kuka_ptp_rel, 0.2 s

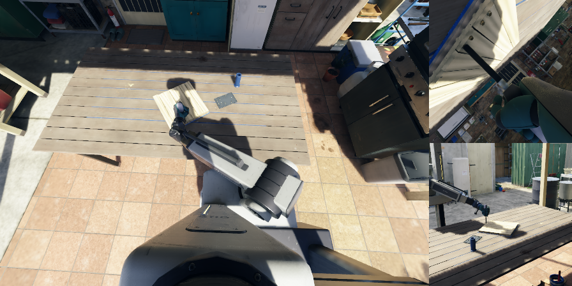R joints -54 63 47 -99 -52 19, 548 353 140, 82 -57 -6, 55 81 -21, 0, tips 36 66 101, 18 32 75, 5 29 74, -8 26 68, -20 27 69. Torso joints 690. Base. Camera 9 174 884, 36 1 -93, 3 -100 0

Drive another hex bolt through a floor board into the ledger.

PTP_REL {A1 -0.23, A2 0.01, A3 2.7, A4 0.50, A5 -1.25, A6 -0.10}
SET_little({little_x 0.6, little_y -0.1, little_z -1.0})
